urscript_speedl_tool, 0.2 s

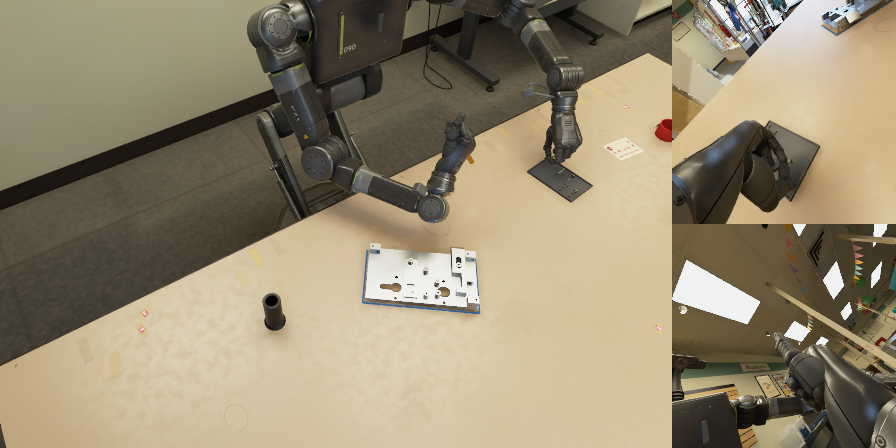R 259 800 1000, -24 -40 88, 80 -60 -6, 0, tips 67 94 79, 21 39 77, 5 35 73, -11 30 69, -28 40 74. L 590 1026 1087, -5 100 0, -14 -1 99, 0, tips 17 -38 106, 19 -52 108, 6 -44 69, -10 -41 62, -21 -40 56. Base. Camera 1057, 0 77 64, 100 0 0

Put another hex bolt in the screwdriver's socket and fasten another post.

speedl(in_tool([0.000, 0.000, 0.000, 0.00, 0.00, 0.00]), a=5) # right
rq_move(255) # right
set_thumb([0.000, 0.000, 0.000]) # right
set_index([0.000, 0.000, 0.000]) # right
set_middle([0.000, 0.000, 0.000]) # right
set_ring([0.000, 0.000, 0.000]) # right
set_little([0.000, 0.000, 0.000]) # right
speedl(in_tool([0.150, -0.020, -0.035, -0.11, 0.46, -0.06]), a=5) # left
rq_move(255) # left
set_thumb([0.000, 0.000, 0.000]) # left
set_index([0.000, 0.000, 0.000]) # left
set_middle([0.000, 0.000, 0.000]) # left
set_ring([0.000, 0.000, 0.000]) # left
set_little([0.000, 0.000, 0.000]) # left
set_base([0.000, 0.000, 0.00])
